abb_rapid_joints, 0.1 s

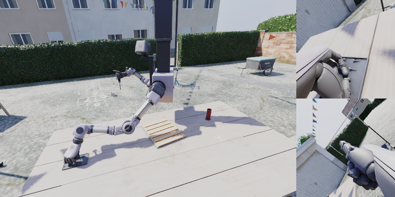R joints 36 47 97 120 -64 44, 558 -278 347, -18 98 2, 98 18 4, 0, tips 65 96 80, 21 36 68, 5 32 63, -11 31 62, -28 43 72. L joints 36 31 61 -5 -79 56, 562 639 0, 0 0 -100, -33 -94 0, 1, tips 15 -34 108, 22 -57 109, 5 -43 74, -11 -40 66, -27 -38 59. Torso joints 292. Base. Camera -74 1190 734, 17 -90 -41, -98 -17 -5
T_ROB_R: MoveAbsJ [36.0,47.2,97.1,119.5,-63.6,44.0], vmax, fine, tool0;
T_ROB_R: g_MoveTo 0.0;
T_ROB_R: Set_thumb [65.0,95.5,79.8];
T_ROB_R: Set_index [21.0,35.9,68.1];
T_ROB_R: Set_middle [5.0,32.0,62.9];
T_ROB_R: Set_ring [-10.6,30.8,61.8];
T_ROB_R: Set_little [-27.9,42.9,72.5];
T_ROB_L: MoveAbsJ [36.1,31.4,61.0,-5.1,-79.2,56.0], vmax, fine, tool0;
T_ROB_L: g_MoveTo 0.9;
T_ROB_L: Set_thumb [15.1,-34.4,107.8];
T_ROB_L: Set_index [21.8,-57.3,109.2];
T_ROB_L: Set_middle [5.0,-43.3,74.0];
T_ROB_L: Set_ring [-11.3,-40.4,65.8];
T_ROB_L: Set_little [-27.1,-37.6,59.1];
Set_torso [291.7];
Set_base [0.0,0.0,0.0];

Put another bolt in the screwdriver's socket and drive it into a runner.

T_ROB_R: MoveAbsJ [36.2,47.3,97.1,119.3,-63.8,44.1], vmax, fine, tool0;
T_ROB_R: Set_thumb [64.4,95.8,79.9];
T_ROB_R: Set_index [21.0,38.2,63.4];
T_ROB_R: Set_middle [5.0,36.1,57.5];
T_ROB_R: Set_ring [-10.6,32.9,58.2];
T_ROB_R: Set_little [-28.3,43.8,71.4];
T_ROB_L: MoveAbsJ [35.8,31.3,61.0,-5.1,-79.1,56.1], vmax, fine, tool0;
T_ROB_L: g_MoveTo 0.4;
T_ROB_L: Set_thumb [16.1,-40.4,105.8];
T_ROB_L: Set_index [20.8,-52.3,106.2];
T_ROB_L: Set_middle [5.0,-43.3,71.1];
T_ROB_L: Set_ring [-11.3,-40.4,62.8];
T_ROB_L: Set_little [-27.1,-37.7,56.0];
Set_base [-0.1,0.0,0.0];
